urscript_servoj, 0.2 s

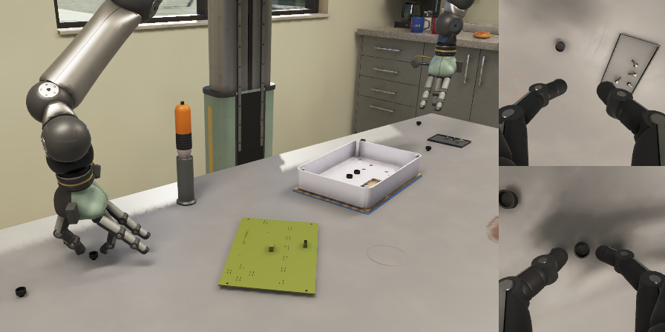R joints 30 49 23 6 -52 -61 -58, 324 -687 29, -15 14 -98, 61 79 2, 27, tips 0 -23 145, 23 98 133, 0 21 146, -23 102 129. L joints 66 81 -102 116 -58 -18 49, 332 420 143, 0 0 -100, -33 94 0, 29, tips 0 24 145, 23 -102 130, 0 -22 147, -23 -102 129. Torso joints 885. Base. Camera 1172 -986 514, -73 58 -35, 62 78 1
servoj([0.5255, 0.8594, 0.3958, 0.1054, -0.9056, -1.0591, -1.0188]) # right
rq_move(201) # right
set_thumb([0.000, -0.023, 0.145]) # right
set_index([0.023, 0.098, 0.133]) # right
set_middle([0.000, 0.021, 0.146]) # right
set_ring([-0.023, 0.102, 0.129]) # right
servoj([1.1438, 1.4196, -1.7780, 2.0244, -1.0135, -0.3206, 0.8598]) # left
rq_move(196) # left
set_thumb([0.000, 0.024, 0.145]) # left
set_index([0.023, -0.102, 0.130]) # left
set_middle([0.000, -0.022, 0.147]) # left
set_ring([-0.023, -0.102, 0.129]) # left
set_torso([0.885])
set_base([0.000, 0.000, 0.0000])

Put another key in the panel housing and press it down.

servoj([0.5128, 0.8452, 0.4315, 0.1105, -0.8525, -1.0745, -1.0699]) # right
rq_move(214) # right
set_thumb([0.000, -0.021, 0.144]) # right
set_index([0.023, 0.098, 0.132]) # right
set_middle([0.000, 0.017, 0.145]) # right
set_ring([-0.023, 0.097, 0.134]) # right
rq_move(197) # left
set_index([0.023, -0.104, 0.128]) # left
set_base([0.000, 0.000, -0.0003])
